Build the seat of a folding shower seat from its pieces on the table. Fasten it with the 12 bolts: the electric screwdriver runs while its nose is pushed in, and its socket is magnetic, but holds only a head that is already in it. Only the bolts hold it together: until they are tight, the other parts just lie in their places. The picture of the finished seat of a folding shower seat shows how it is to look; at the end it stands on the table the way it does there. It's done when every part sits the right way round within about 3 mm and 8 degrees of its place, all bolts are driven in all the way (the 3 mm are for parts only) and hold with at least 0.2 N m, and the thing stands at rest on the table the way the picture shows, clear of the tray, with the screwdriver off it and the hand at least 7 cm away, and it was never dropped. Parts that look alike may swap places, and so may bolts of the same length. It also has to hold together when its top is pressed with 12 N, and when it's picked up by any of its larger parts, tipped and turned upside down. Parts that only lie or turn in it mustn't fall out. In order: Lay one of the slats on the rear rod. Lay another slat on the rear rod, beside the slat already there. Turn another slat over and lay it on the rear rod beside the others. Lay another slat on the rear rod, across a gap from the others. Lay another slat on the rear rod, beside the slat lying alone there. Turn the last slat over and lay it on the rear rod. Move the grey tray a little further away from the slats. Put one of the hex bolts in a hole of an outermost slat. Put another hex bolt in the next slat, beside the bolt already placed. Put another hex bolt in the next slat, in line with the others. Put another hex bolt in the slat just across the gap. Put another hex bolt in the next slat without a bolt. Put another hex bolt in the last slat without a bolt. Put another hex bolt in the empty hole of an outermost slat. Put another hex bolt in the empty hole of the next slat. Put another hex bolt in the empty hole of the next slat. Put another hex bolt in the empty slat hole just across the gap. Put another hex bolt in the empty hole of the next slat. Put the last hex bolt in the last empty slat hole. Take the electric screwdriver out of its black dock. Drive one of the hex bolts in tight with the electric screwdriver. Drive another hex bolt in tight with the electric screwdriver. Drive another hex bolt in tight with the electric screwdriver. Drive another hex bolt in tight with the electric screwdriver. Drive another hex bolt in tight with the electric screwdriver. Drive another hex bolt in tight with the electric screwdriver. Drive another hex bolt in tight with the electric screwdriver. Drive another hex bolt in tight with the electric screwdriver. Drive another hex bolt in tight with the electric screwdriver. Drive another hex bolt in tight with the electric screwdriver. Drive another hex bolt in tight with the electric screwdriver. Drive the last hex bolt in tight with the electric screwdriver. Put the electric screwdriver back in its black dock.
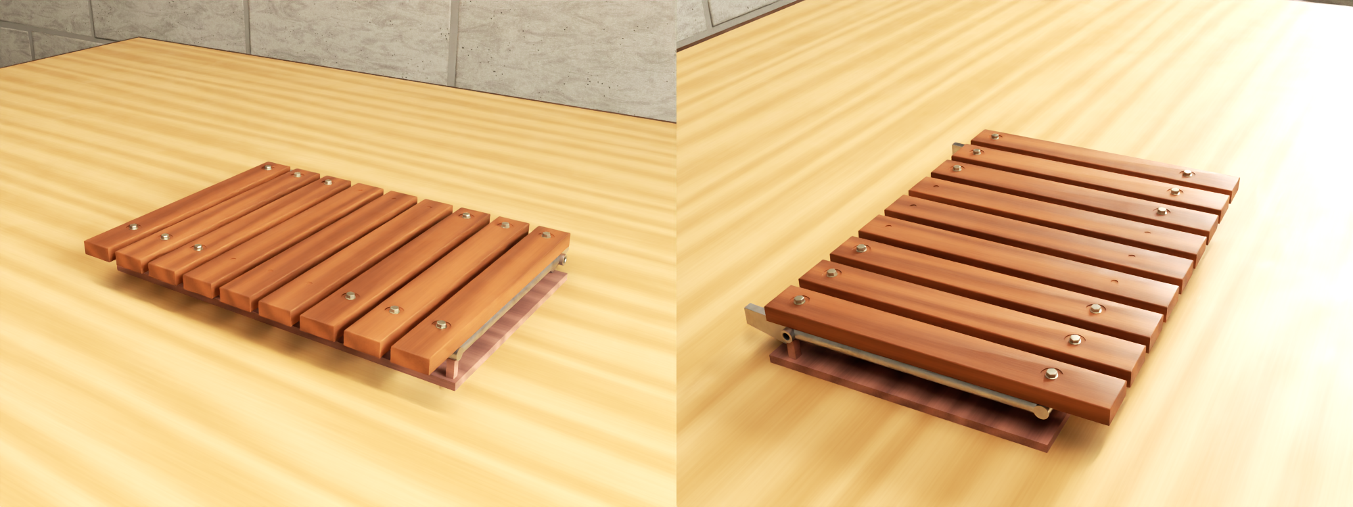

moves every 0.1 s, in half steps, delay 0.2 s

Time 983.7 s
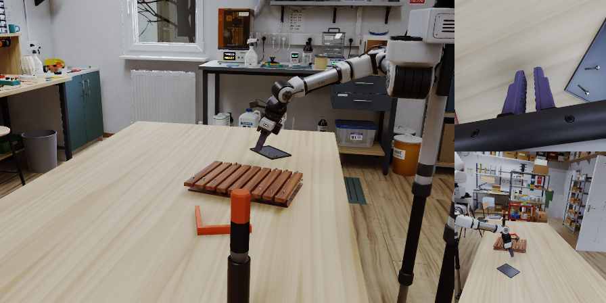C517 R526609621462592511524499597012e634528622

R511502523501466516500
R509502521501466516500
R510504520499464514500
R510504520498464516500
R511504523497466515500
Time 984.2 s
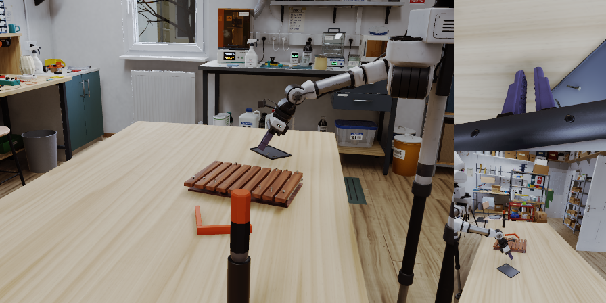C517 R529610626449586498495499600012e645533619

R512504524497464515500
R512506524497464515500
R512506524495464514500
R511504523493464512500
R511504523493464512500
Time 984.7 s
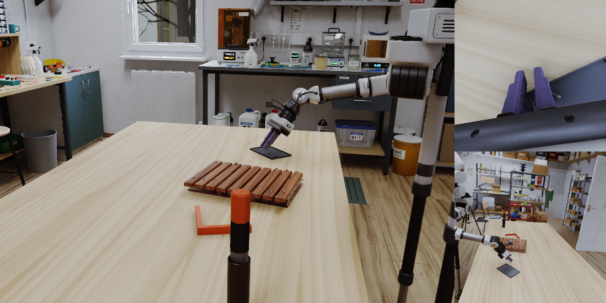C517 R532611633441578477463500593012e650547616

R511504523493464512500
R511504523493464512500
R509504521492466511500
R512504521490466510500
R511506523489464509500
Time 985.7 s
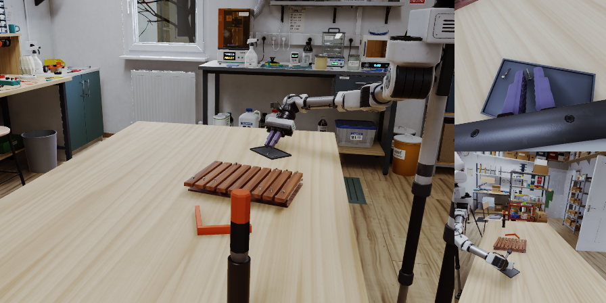C517 R538613645457558430415500552012e621559619

R502502507
R500500503500496500500
R502500501
R500500500500500500500
hold
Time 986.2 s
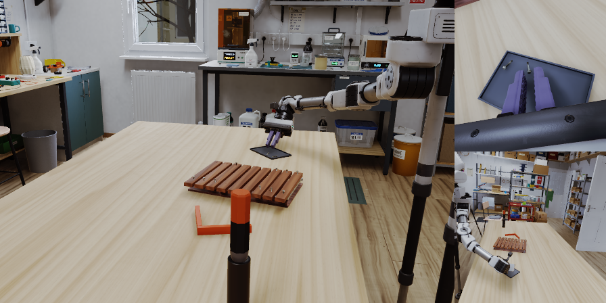C517 R539613647462556426411500545012e612559619

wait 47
R498504496
R497506490
R497510483
R495514479
R494514478
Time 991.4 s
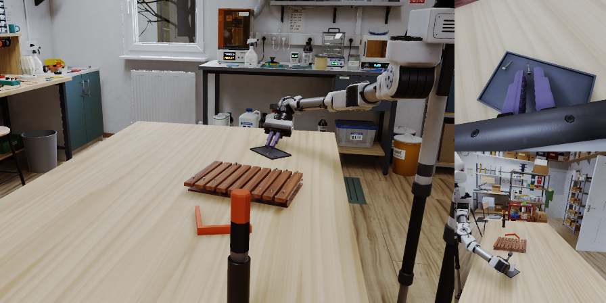C517 R538614645462556426411499545012e614560619

R495512484
R497508490
R496506495
hold
R498502499
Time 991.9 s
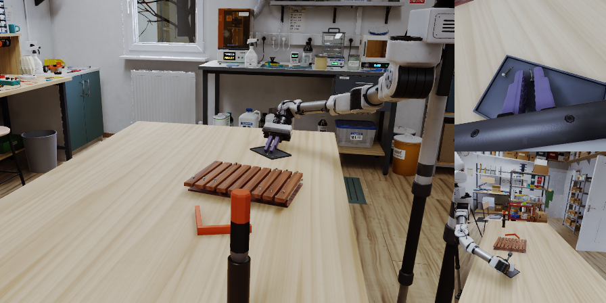C517 R537617641462556426411500545012e616562618

R498502499500500500488
hold
hold
hold
hold
hold
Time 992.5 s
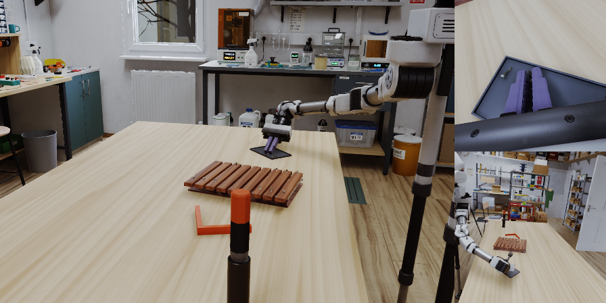C517 R537617641462555426411500545006e616562618

hold
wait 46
R500496500
R500490500
R498478496501500498500
R494466491504500498500
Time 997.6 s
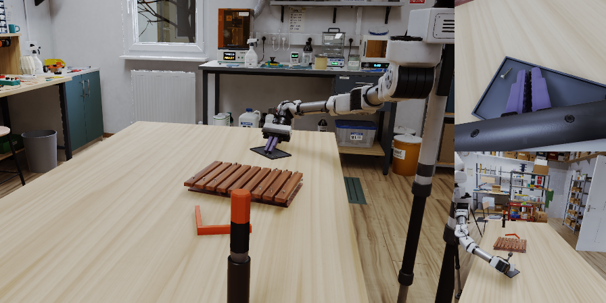C517 R537617641462556426411500545006e617562618

R486460482512500494500
R476458472519502491500
R471464462525502489500
R470472453529502487500
R469482450533502485500
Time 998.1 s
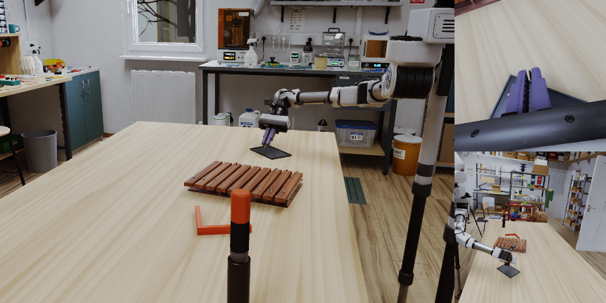C517 R531606633466570437411499546006e625555620

R467488451533500485500
R467492451533500485500
R469494450533502485500
R469496450533502485500
R467498451531500485500
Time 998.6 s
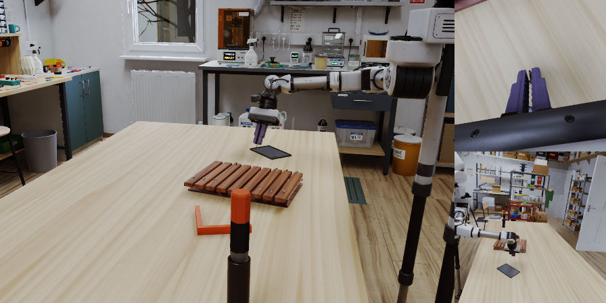C517 R522604619478590463412498547006e624541623

R462498447531500485500
R462494447533500485500
R463494448533500485500
R465496450533502485500
R467498451533502485500
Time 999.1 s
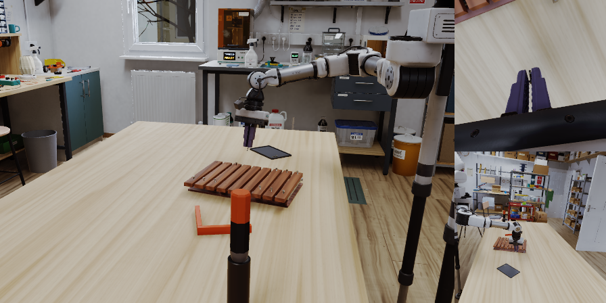C517 R514603607490599489411497546006e607526622

R466498448533500485500
R465496447533500485500
R465494447533500485500
R464494451533500485500
R465496452532500484500
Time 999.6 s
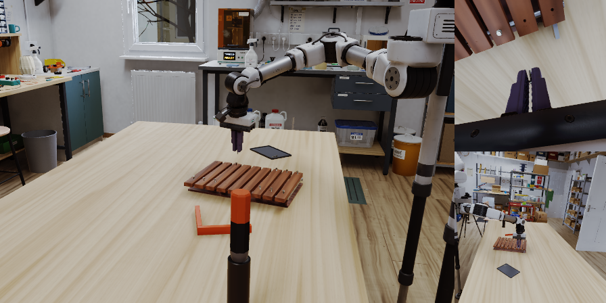C517 R504602593505598520411495546006e581516614

R472502457528500486500
R478508466521500491500
R485512479514500495500
R493514490507500498500
R498516496
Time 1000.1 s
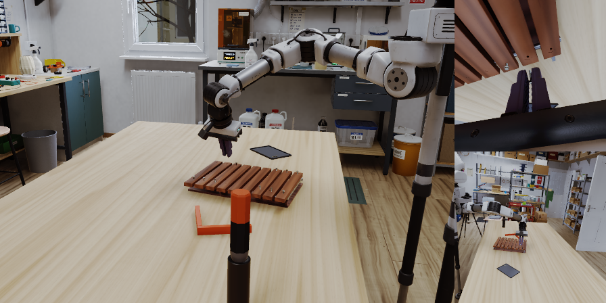C517 R497604583516590542411495545006e561515600

R500514497
hold
R500502500
hold
hold
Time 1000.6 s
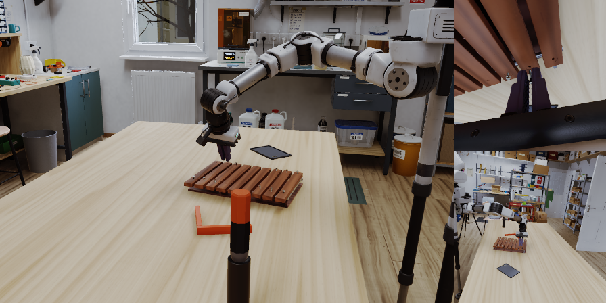C517 R497606582516589542411495545006e559517600

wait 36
R498502499
R498504499
R498504499
R498504499
R498506499
hold
